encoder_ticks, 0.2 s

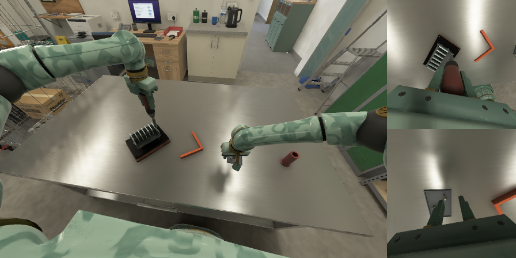R joints 92 21 -126 96 84 -59 -88, 466 -108 58, 17 3 -98, -18 98 0, 34. L joints 102 47 -97 90 128 -107 57, 525 275 280, 0 0 -100, -34 -94 0, 37. Torso joints 355. Base. Head 10 50. Camera 136 13 627, 63 11 -77, 17 -98 0
3097,2292,617,3141,3008,1380,1042,34,3211,2577,950,3067,3504,834,2692,37,355,0,0,2048,2161,2616

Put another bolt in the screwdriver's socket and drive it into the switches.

3092,2288,627,3057,3186,1351,901,34,3212,2581,952,3060,3504,831,2683,27,355,0,0,2048,2161,2616
